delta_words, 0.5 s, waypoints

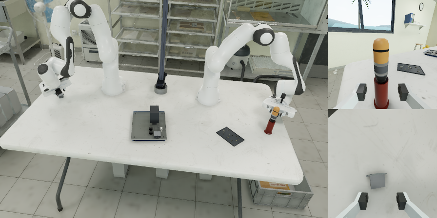R -701 1017 1524, 4 89 46, 84 -28 47, 49. L 734 955 1266, -58 -5 -81, -81 0 58, 54. Camera 1075, 2 60 80, 100 -4 0

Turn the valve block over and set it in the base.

R right 10 down 5 near 14 tipaway 17 ccw 8 tipleft 29 L right 0
